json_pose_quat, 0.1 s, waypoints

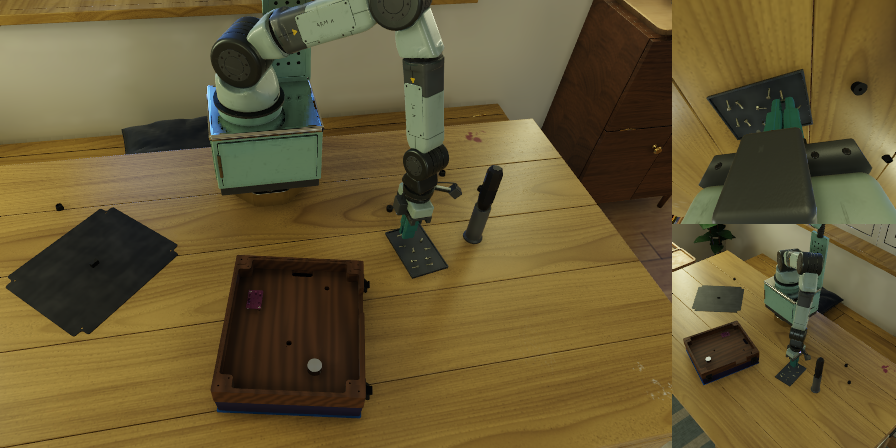R 263 307 34, 0 -4 -100, -100 -8 0, 6. Camera 1063 -76 973, -66 17 -73, 20 98 5
{"arm": {"position": [0.263, 0.307, 0.034], "rotation": [0.012, 0.736, -0.677, 0.013], "gripper": 0.006}}

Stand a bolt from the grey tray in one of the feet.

{"arm": {"position": [0.263, 0.308, 0.081], "rotation": [0.012, 0.739, -0.674, 0.014], "gripper": 0.000}}
